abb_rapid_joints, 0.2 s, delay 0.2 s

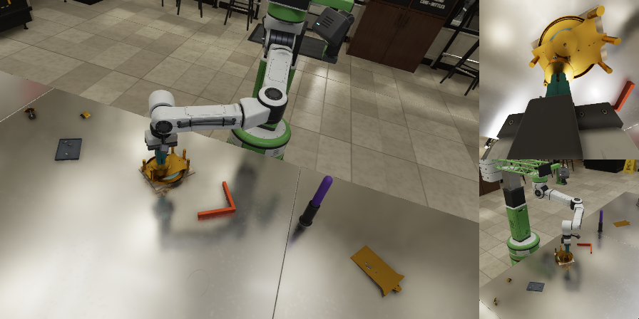R joints -14 80 91 75 -82 -85 77, 830 -255 99, 1 -3 -100, -67 74 -3, 4. Torso joints 370. Base. Camera 1513 88 846, -73 -8 -68, -26 95 17
MoveAbsJ [-13.9,80.5,91.1,74.6,-81.6,-84.9,76.6], vmax, fine, tool0;
g_MoveTo 4.1;
Set_torso [370.0];
Set_base [0.0,0.0,0.0];

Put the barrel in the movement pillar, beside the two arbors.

MoveAbsJ [-14.0,80.2,91.3,74.7,-81.3,-84.7,76.6], vmax, fine, tool0;
g_MoveTo 0.0;
